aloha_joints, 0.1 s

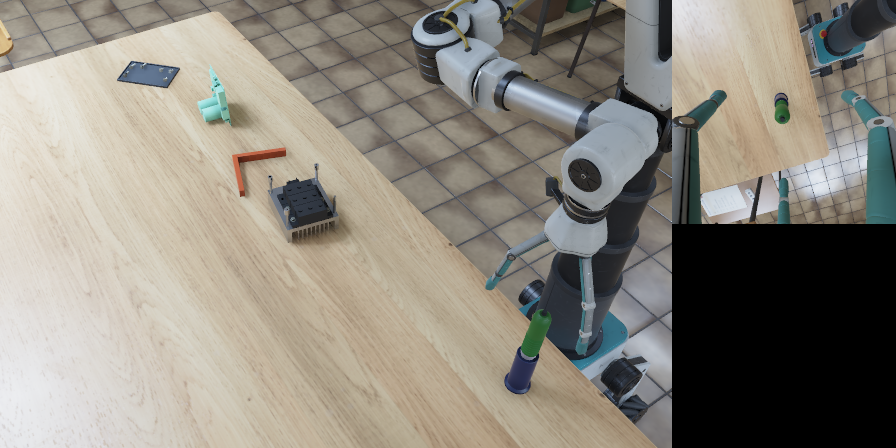R joints 74 0 -84 101 78 -99 -33, 430 185 262, -4 -2 -100, -67 74 1, 175, tips 0 -96 200, 83 48 200, -83 48 200. Torso joints 487. Base. Camera 1102 575 1141, -38 -58 -72, -84 54 1
[1.296, 0.009, -1.471, 1.756, 1.354, -1.722, -0.582, 1.00, 0.000, -0.096, 0.200, 0.083, 0.048, 0.200, -0.083, 0.048, 0.200, 0.487, 0.000, 0.000, 0.000]

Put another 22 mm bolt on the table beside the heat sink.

[1.291, 0.027, -1.464, 1.768, 1.353, -1.724, -0.537, 1.00, 0.000, -0.096, 0.200, 0.082, 0.048, 0.200, -0.084, 0.048, 0.200, 0.487, 0.000, 0.000, 0.000]
